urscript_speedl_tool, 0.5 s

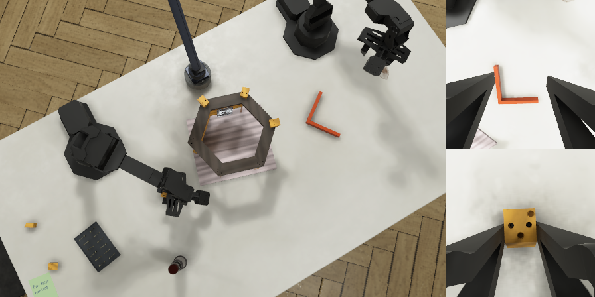R -194 1397 97, -41 91 6, 14 0 99, 23. L 472 1146 506, -1 100 0, 86 1 -51, 44. Camera 1414, 0 98 19, 100 0 0

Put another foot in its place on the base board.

speedl(in_tool([0.020, -0.001, -0.052, 0.00, -0.01, 0.00]), a=5) # right
rq_move(182) # right
speedl(in_tool([0.000, 0.000, 0.000, 0.00, 0.00, 0.00]), a=5) # left
rq_move(85) # left
